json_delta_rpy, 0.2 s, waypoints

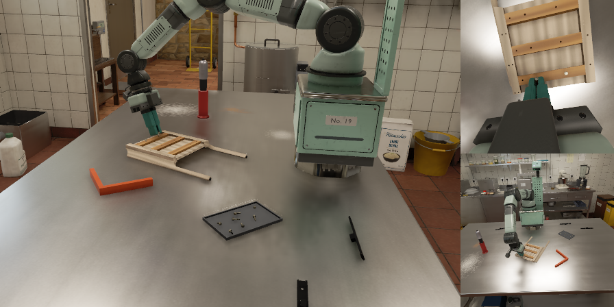R 533 -71 49, -33 15 -93, 43 90 0, 6. Camera 167 1158 469, 9 -93 -36, -99 -11 3

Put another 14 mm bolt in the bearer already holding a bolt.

{"arm": {"position": {"x": 0.0, "y": 0.0, "z": -4.0}, "rotation": {"roll": 0.0, "pitch": -0.1, "yaw": 0.0}, "grip": 0.04}}
